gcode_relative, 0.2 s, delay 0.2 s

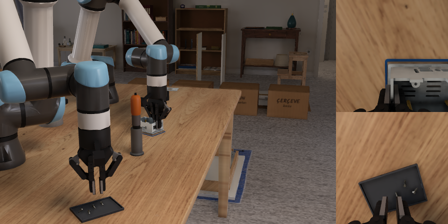R 496 -641 76, 0 1 -100, -87 -50 0, 12. L 466 -10 44, 0 0 -100, -91 42 0, 2. Camera 910 -1527 524, -25 93 -27, 97 26 0

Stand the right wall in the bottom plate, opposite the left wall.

T2 G91 G1 X0.3 Y-0.3 Z0.7 A0.0 B-0.2 C-0.1 S0.0
